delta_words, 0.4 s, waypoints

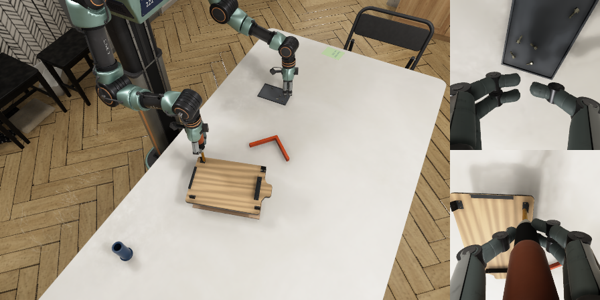R -136 881 611, 4 100 5, 11 -6 99, 18, tips 0 -18 145, 12 16 146, -12 18 146. L 250 1036 1019, 11 99 -11, 23 8 97, 11, tips 0 15 130, 12 -14 131, -12 -13 131. Base. Camera 1088, -4 83 56, 100 5 0

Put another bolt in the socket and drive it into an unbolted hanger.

R down 2 close 15t500531484i500477489m500472486 L right 0 open 1t500500500i500499501m500500500 B500500500
